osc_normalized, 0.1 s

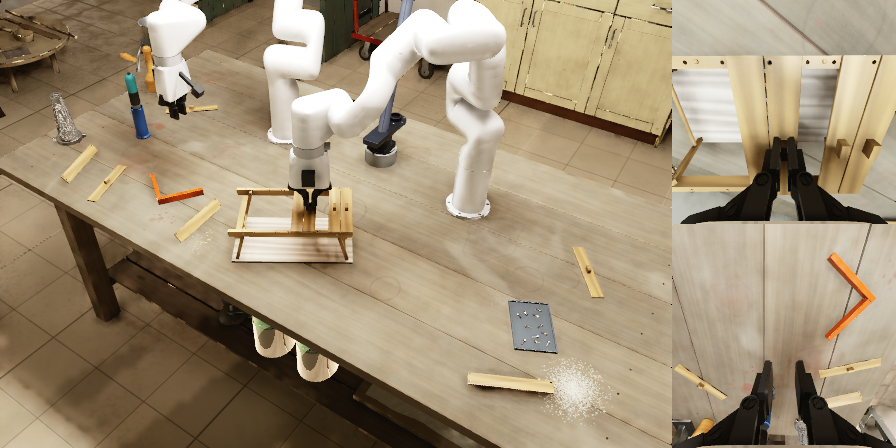R 370 -480 200, 0 0 -100, 100 7 0, 24. L 437 47 143, 0 0 -100, -55 83 0, 7. Camera 1419 793 1126, -63 -42 -65, -56 83 0

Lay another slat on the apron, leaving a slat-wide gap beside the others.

[0.000, 0.000, 0.000, 0.000, 0.000, 0.000, 0.46, -0.001, 0.002, -0.002, 0.000, 0.000, 0.000, 0.51]
